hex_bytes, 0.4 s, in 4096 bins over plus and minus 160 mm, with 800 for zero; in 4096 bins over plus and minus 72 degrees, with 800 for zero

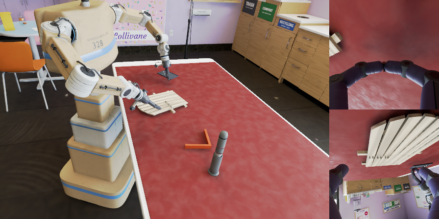R -37 652 1045, 42 65 64, -73 -18 66, 110, tips 0 -64 146, 0 63 147. L 77 724 1472, 24 90 -38, -3 39 92, 1, tips 0 9 130, 0 -9 131. Base. Camera 758, 3 56 83, 100 -6 0

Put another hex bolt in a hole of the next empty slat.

80080080080080080020C8008008008008008008626AC85D8977C16A7FFF800800800800800800800800800
